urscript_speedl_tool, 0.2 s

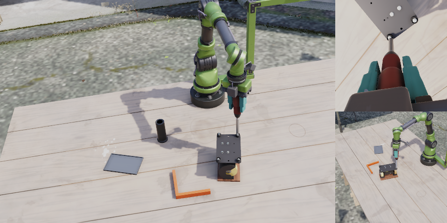R 161 958 1147, 2 100 -1, -83 2 56, 35. Camera 1210, -7 64 77, 99 11 0

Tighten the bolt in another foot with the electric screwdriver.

speedl(in_tool([0.003, -0.011, -0.001, 0.00, 0.00, 0.00]), a=5)
rq_move(255)
